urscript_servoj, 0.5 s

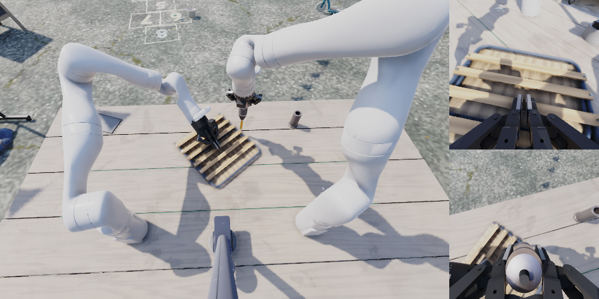R joints 29 21 -14 105 38 47 98, 494 -106 221, 42 -12 -90, -27 -96 0, 38. L joints -10 69 -48 87 1 56 106, 408 19 49, -53 -53 -66, -75 65 8, 6. Camera -92 -3 811, 52 -2 -85, -4 -100 0
servoj([0.5145, 0.3693, -0.2527, 1.8267, 0.6613, 0.8221, 1.7022]) # right
rq_move(143) # right
servoj([-0.1720, 1.2115, -0.8448, 1.5209, 0.0190, 0.9847, 1.8542]) # left
rq_move(236) # left

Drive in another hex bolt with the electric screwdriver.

servoj([0.5253, 0.3853, -0.2435, 1.8468, 0.6848, 0.7938, 1.6691]) # right
rq_move(172) # right
servoj([-0.1685, 1.2150, -0.8376, 1.5219, 0.0233, 0.9777, 1.8515]) # left
rq_move(230) # left
